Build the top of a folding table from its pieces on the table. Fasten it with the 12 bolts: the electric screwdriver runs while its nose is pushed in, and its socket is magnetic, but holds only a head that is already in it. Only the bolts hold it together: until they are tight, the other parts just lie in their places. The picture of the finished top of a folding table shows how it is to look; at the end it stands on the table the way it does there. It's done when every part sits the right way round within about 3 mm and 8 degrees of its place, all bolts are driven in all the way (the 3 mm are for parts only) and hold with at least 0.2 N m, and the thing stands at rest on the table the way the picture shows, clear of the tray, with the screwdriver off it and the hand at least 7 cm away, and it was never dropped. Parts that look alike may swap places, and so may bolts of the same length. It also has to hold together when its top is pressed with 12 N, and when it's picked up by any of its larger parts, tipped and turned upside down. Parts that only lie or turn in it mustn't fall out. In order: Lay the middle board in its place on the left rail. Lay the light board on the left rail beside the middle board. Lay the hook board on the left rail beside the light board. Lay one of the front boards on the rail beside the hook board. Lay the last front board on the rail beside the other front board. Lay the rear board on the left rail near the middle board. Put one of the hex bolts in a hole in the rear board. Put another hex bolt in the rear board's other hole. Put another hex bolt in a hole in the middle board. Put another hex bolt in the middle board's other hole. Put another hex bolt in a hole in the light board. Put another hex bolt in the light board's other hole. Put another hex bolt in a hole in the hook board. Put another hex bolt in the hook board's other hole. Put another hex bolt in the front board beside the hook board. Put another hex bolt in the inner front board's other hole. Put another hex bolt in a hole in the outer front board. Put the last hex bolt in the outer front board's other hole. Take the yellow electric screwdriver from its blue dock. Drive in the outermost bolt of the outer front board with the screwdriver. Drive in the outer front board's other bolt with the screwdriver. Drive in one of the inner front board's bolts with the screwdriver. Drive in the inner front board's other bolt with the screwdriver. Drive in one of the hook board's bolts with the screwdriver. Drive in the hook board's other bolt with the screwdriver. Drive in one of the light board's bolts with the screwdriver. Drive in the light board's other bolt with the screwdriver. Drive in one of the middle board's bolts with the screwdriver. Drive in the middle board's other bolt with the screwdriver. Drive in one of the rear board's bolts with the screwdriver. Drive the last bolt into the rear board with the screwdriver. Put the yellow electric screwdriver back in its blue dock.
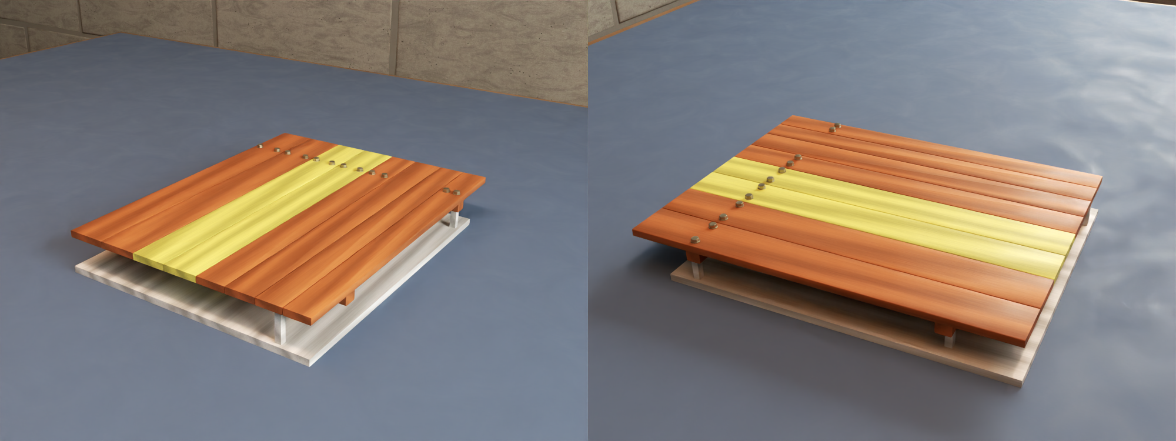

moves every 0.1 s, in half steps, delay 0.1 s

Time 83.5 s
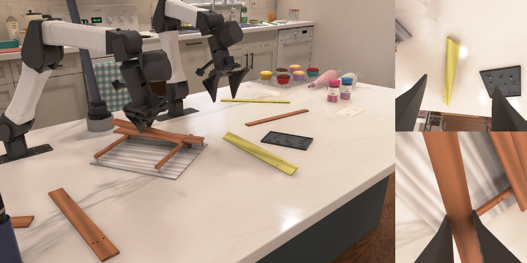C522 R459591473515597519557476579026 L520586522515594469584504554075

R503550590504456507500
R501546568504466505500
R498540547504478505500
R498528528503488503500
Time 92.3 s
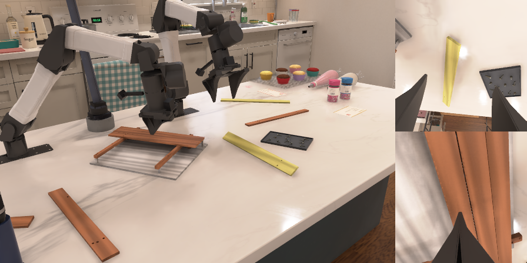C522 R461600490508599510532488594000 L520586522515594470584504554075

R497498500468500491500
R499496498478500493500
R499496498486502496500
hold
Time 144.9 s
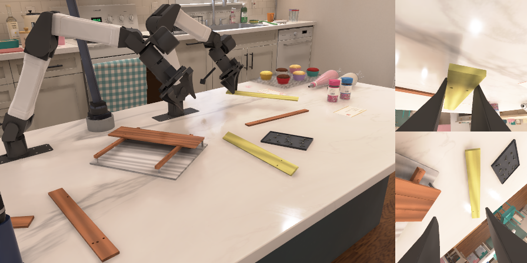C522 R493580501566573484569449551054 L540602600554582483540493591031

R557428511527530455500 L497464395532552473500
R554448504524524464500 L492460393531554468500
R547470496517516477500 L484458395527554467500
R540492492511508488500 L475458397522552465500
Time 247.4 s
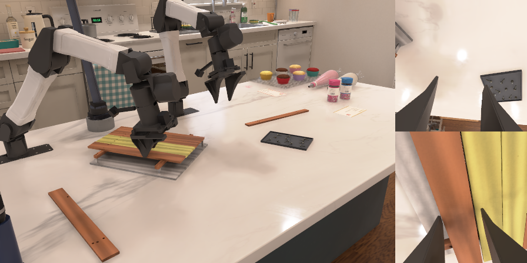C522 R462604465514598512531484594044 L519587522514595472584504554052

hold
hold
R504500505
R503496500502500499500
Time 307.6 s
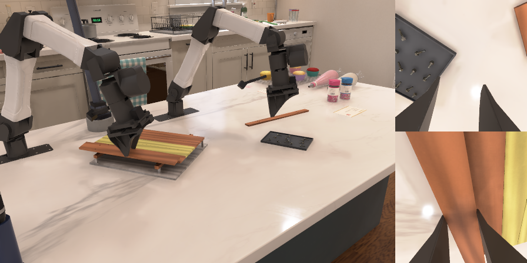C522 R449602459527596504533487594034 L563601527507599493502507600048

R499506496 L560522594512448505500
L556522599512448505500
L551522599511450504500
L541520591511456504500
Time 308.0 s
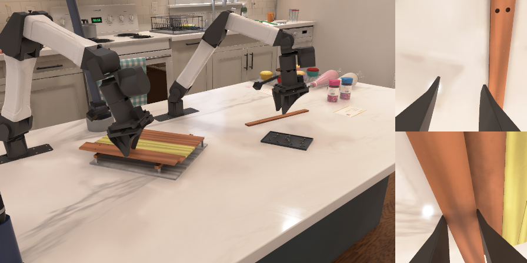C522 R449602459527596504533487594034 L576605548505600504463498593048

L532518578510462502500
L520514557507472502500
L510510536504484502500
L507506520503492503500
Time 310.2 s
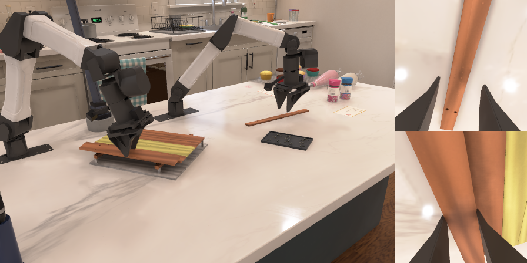C522 R449602459527596504533487594034 L581608560502600510445493583048

R498512494
R499514496498500501500
R499516498
R499512496
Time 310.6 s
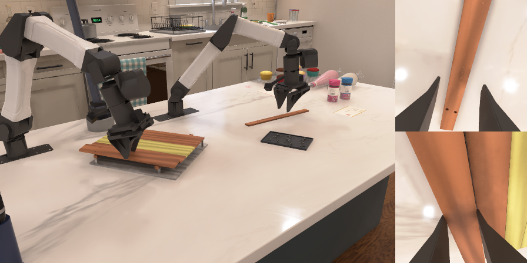C522 R449604459526597503533488594034 L581608560502600510444493583048

R499510498
hold
hold
hold
R499506498
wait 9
R500502500
R503498500499500498514
R502498499499500498510
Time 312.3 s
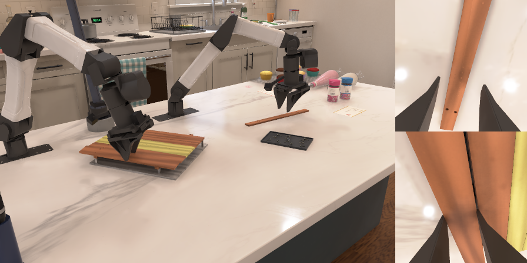C522 R449605459526596503533488594034 L581608560502600510444493583048

hold
hold
hold
R502496499
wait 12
R501500502500500500500
R503500503
R501496504
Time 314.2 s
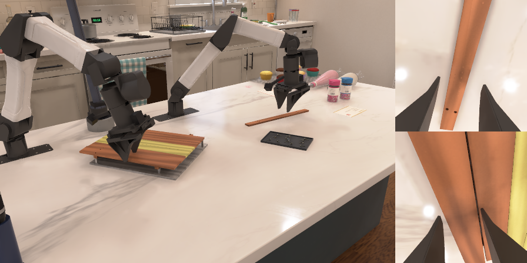C522 R449605459526596503533488594044 L581608560502600510444493582048

R504494507
R505494509
R507492508
R505494506
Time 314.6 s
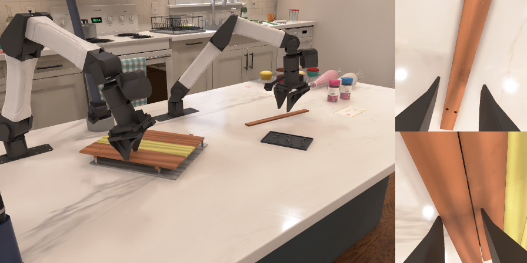C522 R450605461526596503533488594044 L581608560502600510443493582048

hold
R503496500500500497500
R502494496
R502492496
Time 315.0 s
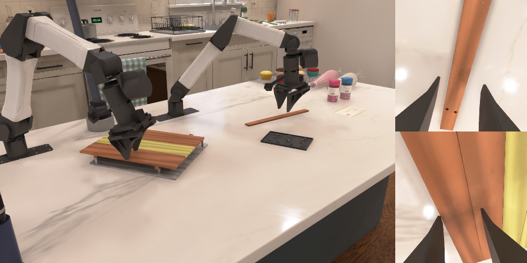C522 R450604460526596503533488594044 L581608560502600510444493582048

R502490496500500497500
R502488496
R502490496
hold
hold
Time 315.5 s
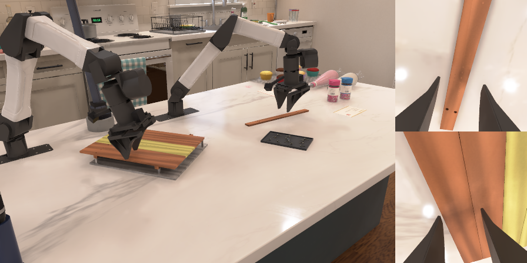C522 R450604460527596503533488594044 L581608560499599511413494549048

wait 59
L500506503
L500510500
L500518497500500500500
L502528496
L500534494500500500500
L500530497
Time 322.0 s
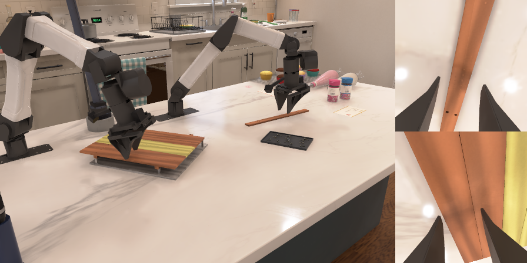C522 R450604460527596503533488594044 L581610559502600509445493583048

L499524498
L499518496
L500514497
hold
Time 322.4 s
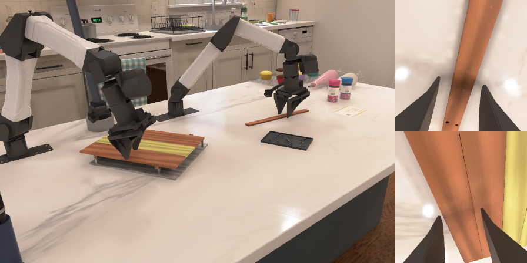C522 R450604460527596503533488594044 L581614559503600509445494583048

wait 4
L499506498
L499502498500500500500
L502498496499500498471
hold
hold
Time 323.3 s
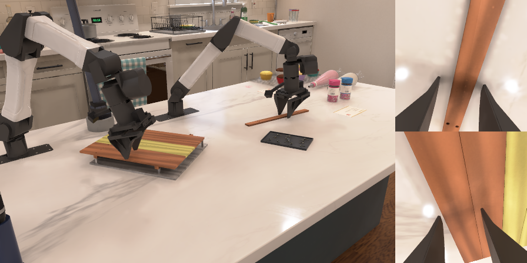C522 R450604460527596503533488594044 L582614559503600509445494583043

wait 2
L502498499500500500494
hold
L502498499499500498500
hold
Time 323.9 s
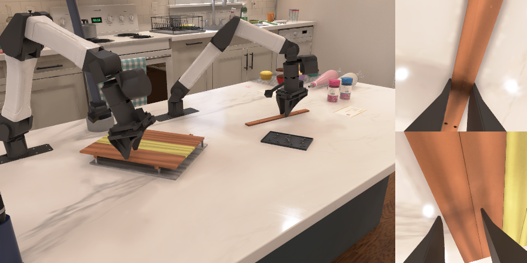C522 R450604460527596503533488594044 L582614559503600509445494583023

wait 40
L500502497500500500500
R502490499 L497506497500500503500
L497506497
hold
L499494498500500500500
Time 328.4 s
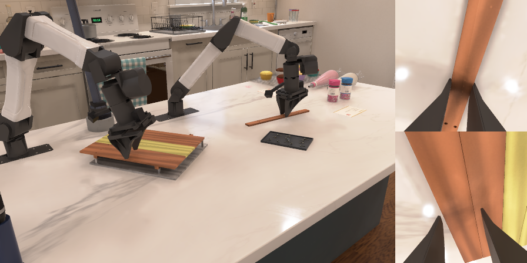C522 R450603460527596503533488594044 L582614559503600509445494583023

L500480497499500498500
L501470492497500497500
L505462485495500494500
L515462469490496488500
L522466446482494482500
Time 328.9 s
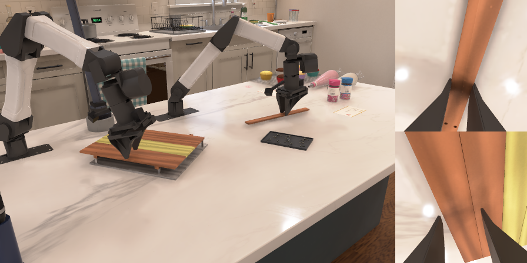C522 R450604460527596503533488594044 L582611558503600508445495583023

L522474421470492478500
L517480401462492474500
R502488499 L510482389458492476500
R503482500 L502478382454494477500
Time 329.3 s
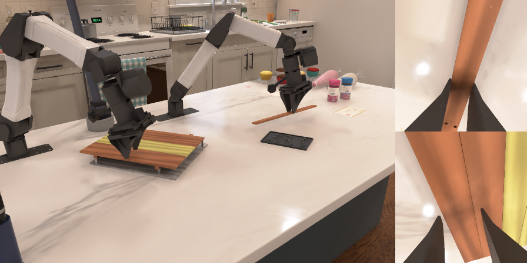C522 R450603460527596503533488594044 L586607542519597488442521579023

R508474503503502495500 L490472382451496479500
R519470507506508489500 L479466386449498483500
R544472517514514483500 L467460391449502486500
R566478522519520476504 L454454400448506489500
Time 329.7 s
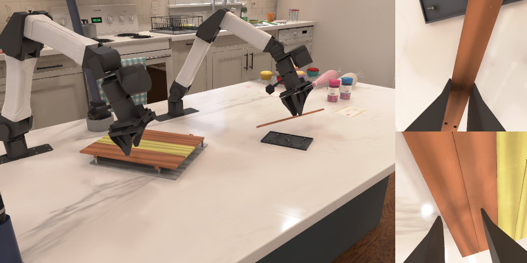C522 R452600461529595505534485593044 L585604522531587463444549567023

R589482529528526468500 L439454407450510491500
R598484537538528465497 L425456416451512495500
R603478543547528462500 L412462425452516499500
R597466546548524464500 L405470439454518502500
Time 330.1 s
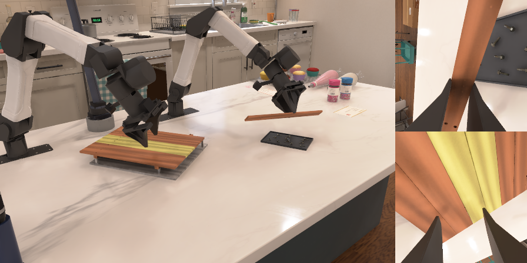C522 R467596466549586515544461581045 L574597503533567434451572549023

R589458548551520467500 L399474453459520504500
R581454551556514467500 L390472460461522504500
R568458552560508475500 L386470472463524506500
R556464550562502481500 L385470483467526507500
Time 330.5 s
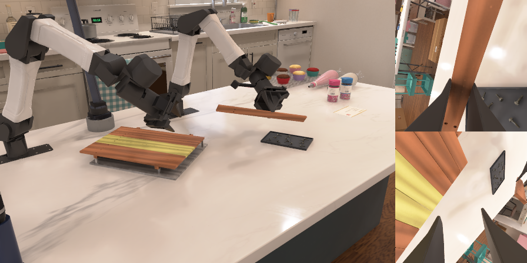C522 R485587475571562532540426554045 L554593493522547414455583534023

R543472550564494485500 L385472496470528508500
R527482550565488489500 L388470504472528508500
R508490549561482495500 L387470513475526508500
R495494546557478501500 L389472519477526507500
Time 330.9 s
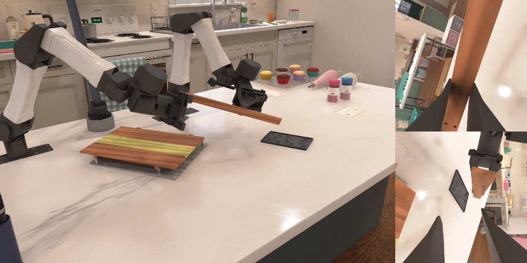C522 R495580485577534555529406518045 L532588492503529404455586524023

R491496542545476503500 L399476524481526506500
R496500541535478504500 L413482525485522505500
R503506537521484503500 L439486521490516503500
R512510532511492504500 L458490515493512501500
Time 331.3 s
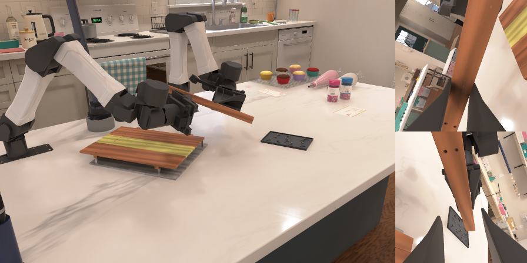C522 R494578493567513573529405491045 L513584496487517402455587521023

R514508522 L478494508496506501500
R513504515
R508502509
hold
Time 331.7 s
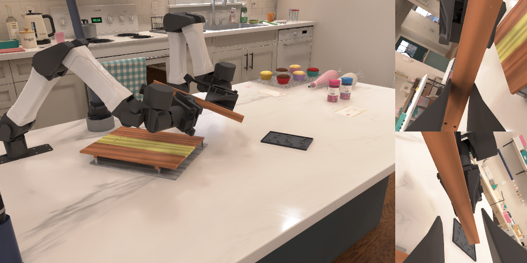C522 R496579497565511576531406487045 L508584498482514403455587521023

hold
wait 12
R505504503
R508502506500500497500
R510502512
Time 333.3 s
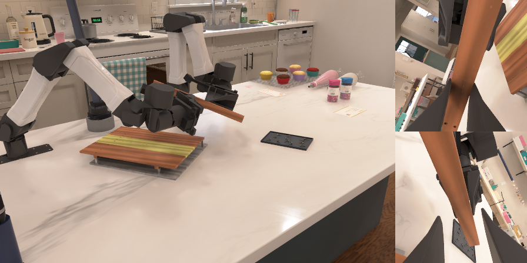C522 R497579498564511576531406487045 L508584498482514403455587521023

R514504517
R518504518502502499500
R520504520503502497500
R517504517
